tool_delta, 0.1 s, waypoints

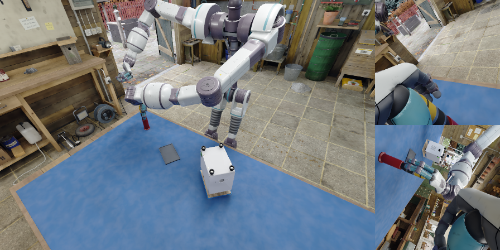R -533 535 1183, -59 20 -78, 79 -5 -61, 0, tips 25 50 133, 28 65 134, 9 55 81. L -342 705 1002, -1 100 4, 20 4 -98, 75, tips 21 -10 153, 34 -106 155, 9 -106 154. Base. Camera 843, -3 64 77, 100 5 0

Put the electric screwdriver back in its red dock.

R500500500500500500501t501501500i500498499m500500500 L500499470500500500501t500500500i500501500m500500500 B500500500
